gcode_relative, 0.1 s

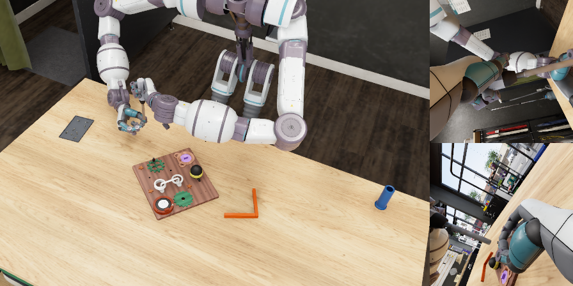R 484 -213 885, 4 100 7, 100 -3 -9, 0, tips 24 50 133, 28 66 136, 9 55 84. L 491 -281 1052, 18 -94 -28, 96 23 -15, 0, tips 82 -119 97, 31 -41 81, 7 -45 72. Base. Camera 1550 543 2149, -64 -26 -72, -43 90 5

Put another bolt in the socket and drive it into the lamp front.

T2 G91 G1 X2.7 Y-0.5 Z-0.3
